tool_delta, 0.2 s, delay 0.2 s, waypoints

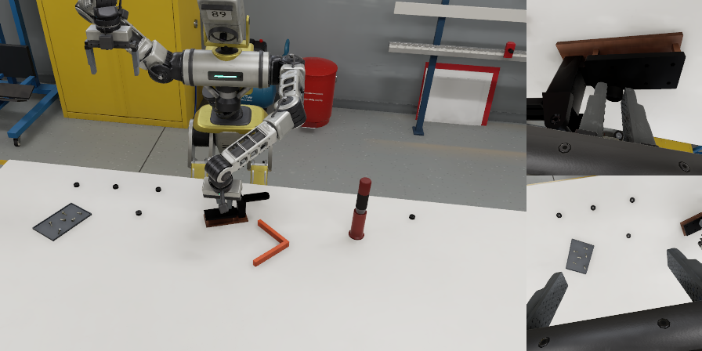R -403 608 1329, 0 100 0, 100 0 -2, 110. L -95 1000 1222, 5 92 39, -99 0 11, 18. Base. Camera 1055, 1 59 81, 100 -2 0

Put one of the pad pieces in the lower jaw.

R500500500 L501500509500498500491 B500500500
